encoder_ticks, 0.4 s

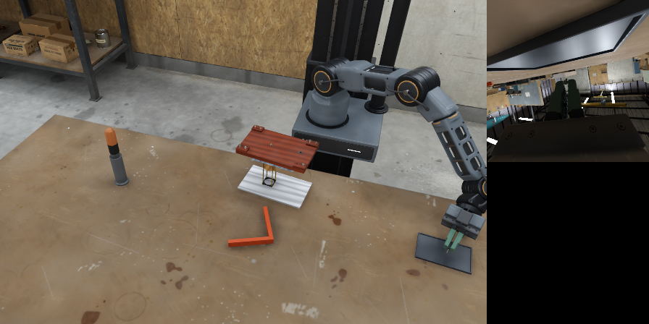R joints -58 66 69 -74 61 -52, 511 427 57, 81 -29 -50, 34 94 2, 6. Torso joints 460. Base. Camera 1387 123 979, -72 -24 -65, -32 95 0
1386,2795,2828,1201,2744,1453,6,460,0,0,2048

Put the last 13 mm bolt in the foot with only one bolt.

1451,2650,2956,1340,2678,1390,0,460,0,0,2048
